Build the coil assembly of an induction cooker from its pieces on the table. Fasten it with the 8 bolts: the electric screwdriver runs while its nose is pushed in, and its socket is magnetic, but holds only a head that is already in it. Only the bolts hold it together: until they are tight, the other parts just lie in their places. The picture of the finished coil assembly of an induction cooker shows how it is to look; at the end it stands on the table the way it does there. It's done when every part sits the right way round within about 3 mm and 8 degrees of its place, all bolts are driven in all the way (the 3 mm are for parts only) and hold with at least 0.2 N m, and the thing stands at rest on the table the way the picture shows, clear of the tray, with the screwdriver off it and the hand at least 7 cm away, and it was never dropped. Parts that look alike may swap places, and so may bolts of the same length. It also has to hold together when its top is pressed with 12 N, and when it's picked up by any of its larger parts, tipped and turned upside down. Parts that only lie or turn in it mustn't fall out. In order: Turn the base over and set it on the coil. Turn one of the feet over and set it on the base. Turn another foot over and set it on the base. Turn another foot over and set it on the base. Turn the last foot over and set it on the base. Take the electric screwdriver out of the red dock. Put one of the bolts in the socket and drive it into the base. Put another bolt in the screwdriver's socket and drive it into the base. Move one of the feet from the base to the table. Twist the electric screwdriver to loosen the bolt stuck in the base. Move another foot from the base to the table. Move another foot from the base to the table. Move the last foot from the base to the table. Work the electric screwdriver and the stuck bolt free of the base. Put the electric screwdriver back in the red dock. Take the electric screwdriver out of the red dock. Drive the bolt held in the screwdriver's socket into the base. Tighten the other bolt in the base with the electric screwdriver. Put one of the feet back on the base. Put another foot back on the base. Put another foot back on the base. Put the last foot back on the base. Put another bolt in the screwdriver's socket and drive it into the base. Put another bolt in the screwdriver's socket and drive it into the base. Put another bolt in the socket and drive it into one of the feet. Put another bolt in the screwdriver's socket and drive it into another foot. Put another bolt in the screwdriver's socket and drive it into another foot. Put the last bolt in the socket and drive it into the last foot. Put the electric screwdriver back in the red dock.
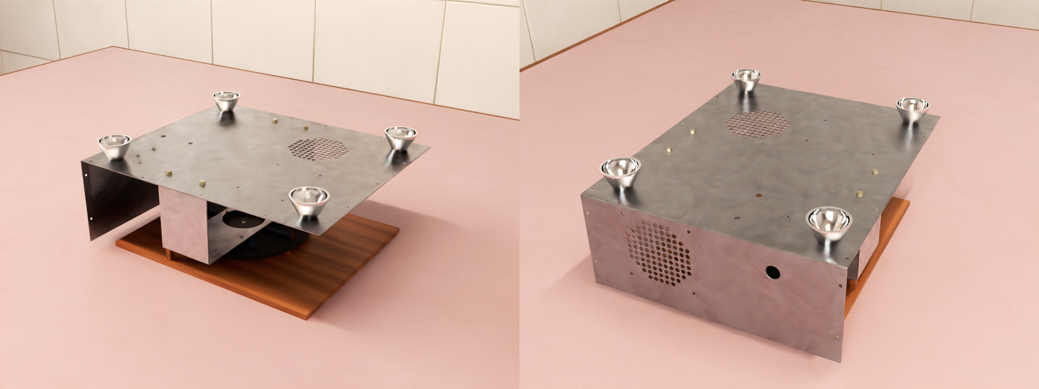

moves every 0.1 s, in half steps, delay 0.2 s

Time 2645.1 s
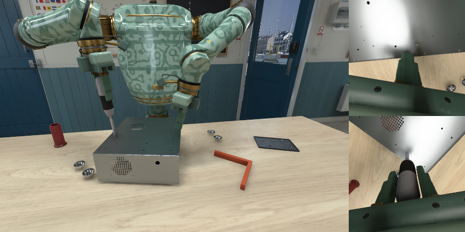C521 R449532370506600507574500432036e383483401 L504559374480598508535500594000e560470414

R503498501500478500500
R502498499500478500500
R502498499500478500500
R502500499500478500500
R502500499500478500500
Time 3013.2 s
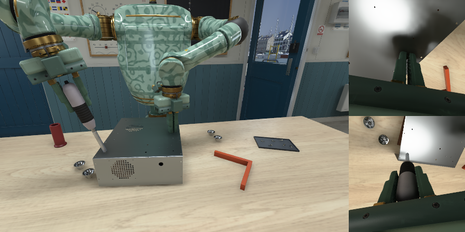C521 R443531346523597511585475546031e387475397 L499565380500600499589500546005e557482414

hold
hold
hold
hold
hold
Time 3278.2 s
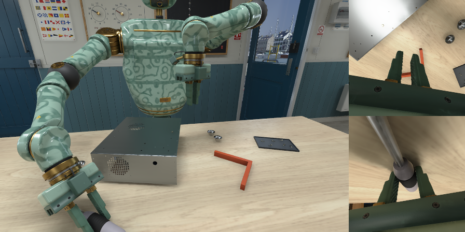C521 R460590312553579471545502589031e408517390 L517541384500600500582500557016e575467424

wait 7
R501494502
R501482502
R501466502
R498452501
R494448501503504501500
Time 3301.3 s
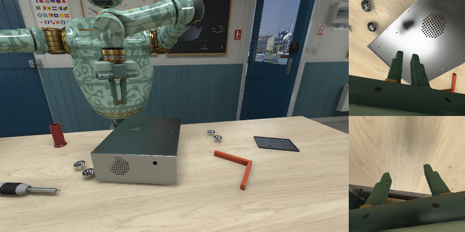C521 R338570331460591503543522413060e323489385 L458538375500600500583500556016e516465414

R524498504510468485500
R521498504510468485500
R521496504509468483500
R524496504507468484500
R522498506507468484500
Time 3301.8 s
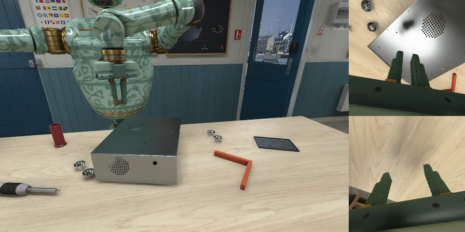C521 R345570332474597502573521435060e321489387 L458538375500600500583500556016e516465414

R522498506507468484500
R524496504505468485500
R523496503502468485500
R521496504502468485500
R521498504502466485500
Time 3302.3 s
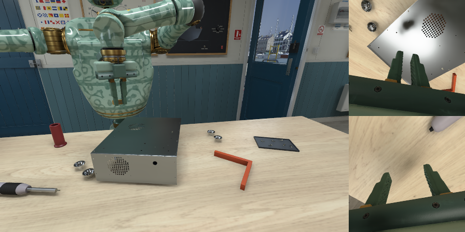C521 R351569333486599502590513460060e319489388 L458538375500600500583500556016e516465414

R523498503501466483500
R524496504500468484500
R522496506498468485500
R522496506498466485500
R524496504498466485500
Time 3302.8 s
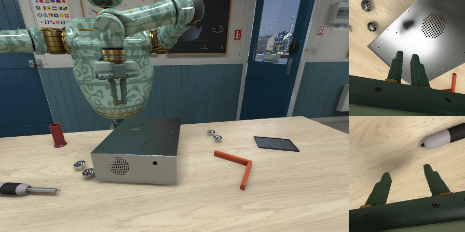C521 R358569334502600501600498494060e316489390 L458538375500600500583500556016e516465414

R524496504496466486500
R522494506496468486500
R521496504495468484500
R523498503494468485500
R523498503492468486500
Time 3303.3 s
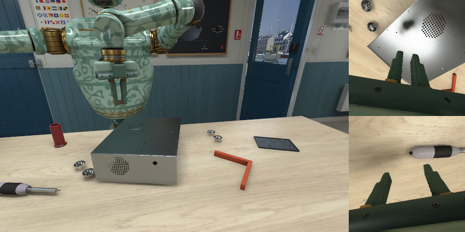C521 R364568336516599500595484526060e315490392 L458538375500600500583500556016e516465414

R521498504491468485500
R519502505491468485500
R518502503491468485500
R518502503489468486500
R518504503487468487500e498502504
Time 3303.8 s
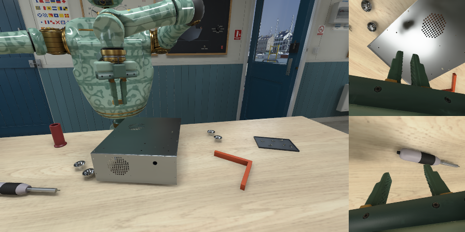C521 R369568336529596499581476553060e313492393 L458538375500600500583500556016e516465414

R518504503486470485500
R516504504486470485500
R516508504486470485500
R517508501485470486500
R515510502483470487500
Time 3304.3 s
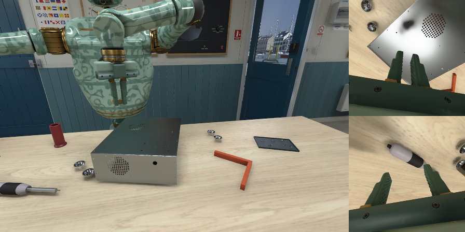C521 R374570337543590499555475579060e313495394 L458538375500600500583500556016e516465414

R514510503483470487500
R514510503483472487500
R515510502482472485500
R514512503480472486500
R513512502480474486500
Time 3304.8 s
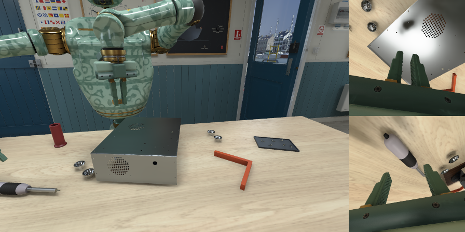C521 R378573337554584498530483594060e313499395 L458538375500600500583500556016e516465414

R511516503480476486500
R510522501481478488500
R507524500486484492500
R503524501
R501516502
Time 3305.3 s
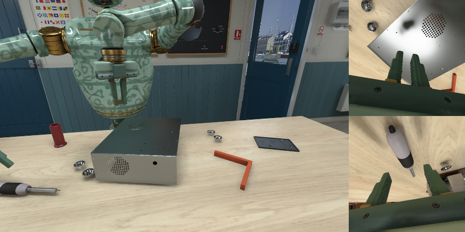C521 R381578338565576497505499600060e314504396 L458538375500600500583500556016e516465414

R501506502500500500500
hold
hold
hold
hold
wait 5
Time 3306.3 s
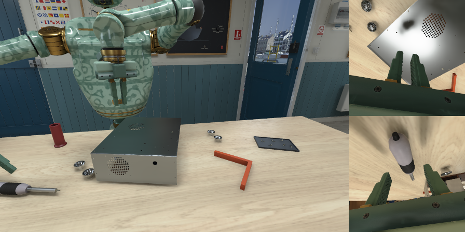C521 R382580338565576497505499600060e314506396 L458538375500600500583500556016e516465414

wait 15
R500502500
R501512502
R499522503
R498528501
R500528500498500501500
R500526500
R499522503
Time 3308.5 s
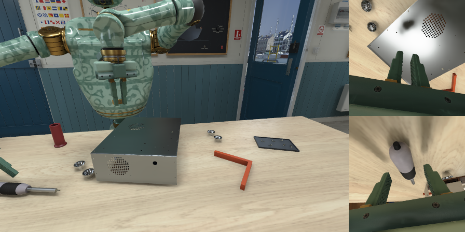C521 R382586338565576497505499600060e316509395 L458538375500600500583500556016e516465414

R498512501
R500502500500500500460
R501498502500500500460
R501498502500500500460
R500500500500500500469
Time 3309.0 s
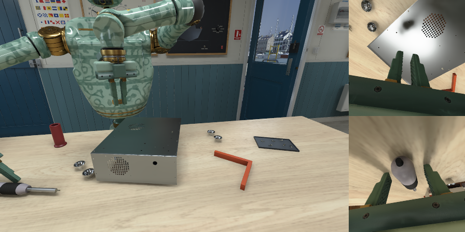C521 R382590338565576497505500600043e317511395 L458538375500600500583500556016e516465414

hold
hold
hold
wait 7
Re496516509
hold
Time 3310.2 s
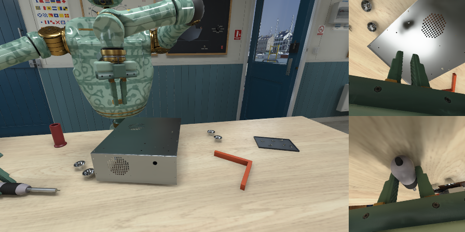C521 R382590338565576497504500600031e317511395 L458538375500600500583500556016e516465414

hold
hold
hold
hold
hold
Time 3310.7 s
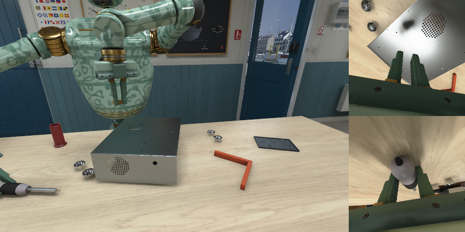C521 R382590338565576497505500600031e317513396 L458538375500600500583500556016e516465414

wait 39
R501492502
R500480500
R502458499500500500500
R501442502503500501500
R499442514509502504500
R499448529520508507500
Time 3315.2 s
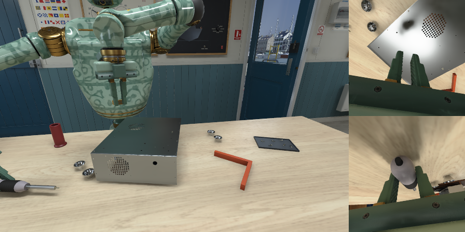C521 R382584338564577497505499600031e315509396 L458538374500600500583500556016e516465414

R499456540527510510500
R497460546530510515500
R497462546531512517500
R497462546531512517500
R497460549531514517500
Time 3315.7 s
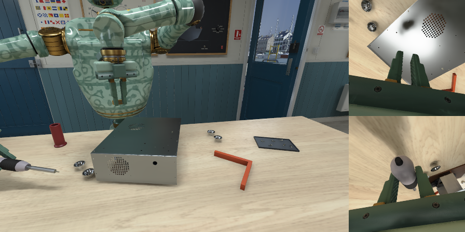C521 R381571348554583511516477596031e311500397 L458538375500600500583500556016e516465414

R495460550530514519500
R495460547528512520500
R496462544528514520500
R496462544527514521500
R495460547526514524500
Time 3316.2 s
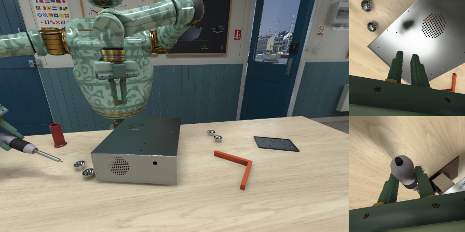C521 R379561360541587527532459585031e310495397 L458538375500600500583500556016e516465414

R495458547526514524500
R497456546523514523500
R499458545523512526500
R500460547523512526500
R499462549521514527500
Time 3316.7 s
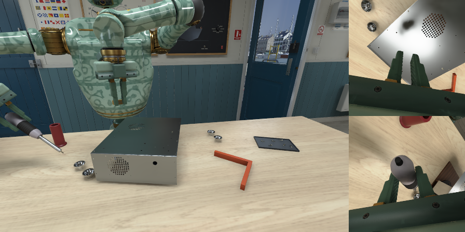C521 R378550373523587544556451567031e311490396 L458538375500600500583500556016e516465414

R496460551521514527500
R495460547519512528500
R498460543518512531500
R500458542518512531500
R497458541516512530500
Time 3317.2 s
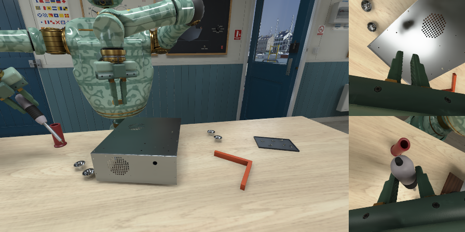C521 R376540386505582557576460551031e313487393 L458538375500600500583500556016e516465414

R495460543514512531500e513480487
R498458543515510533500
R499456545515510533500
R497456546513510534500
R494462545510508532500
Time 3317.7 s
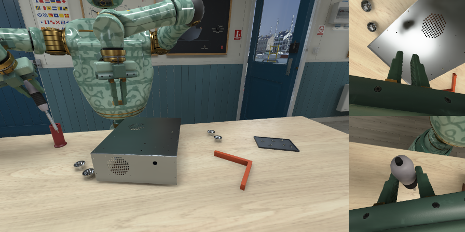C521 R375530396489574567590478539031e316482390 L458538374500600500583500556016e516465414

R495470538508506528500
R498488524507504519500
R498508513503502510500
R499512505
R498504501500502500500
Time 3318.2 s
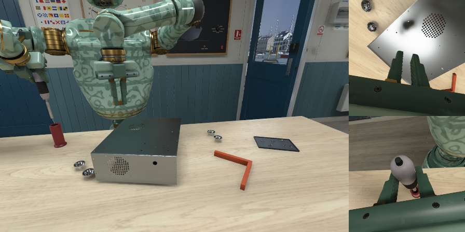C521 R374524406476564573595499532031e319481388 L458538375500600500583500556016e516465414

hold
R501498502
hold
hold
hold
hold
